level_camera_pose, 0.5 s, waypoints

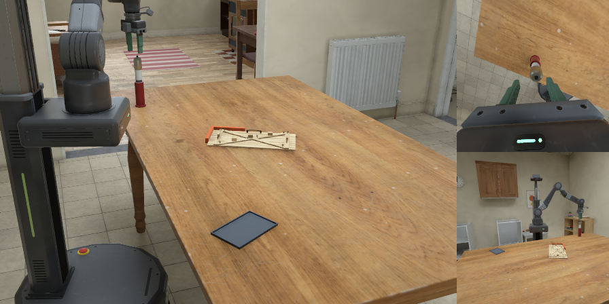R -393 410 2071, 0 100 1, 76 1 -65, 56. Base. Camera 1420, 0 39 92, 100 0 0
R402603768500600501576501435056 B500500500

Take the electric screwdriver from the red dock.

R400603768500600502576501435056
